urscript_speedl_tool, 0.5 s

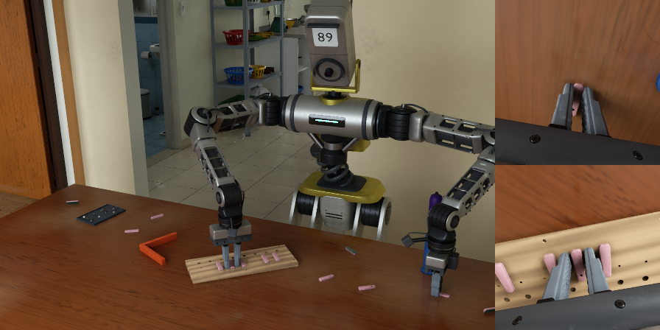R -62 802 1451, 0 100 0, -95 0 -31, 19. L 481 816 1313, 0 100 0, 51 0 86, 12. Base. Camera 829, -1 33 94, 100 2 0

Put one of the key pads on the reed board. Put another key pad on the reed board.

speedl(in_tool([-0.007, 0.007, -0.040, 0.00, 0.00, 0.03]), a=5) # right
rq_move(210) # right
speedl(in_tool([0.011, -0.005, -0.044, 0.00, 0.00, 0.02]), a=5) # left
rq_move(234) # left
set_base([0.000, 0.000, 0.000])
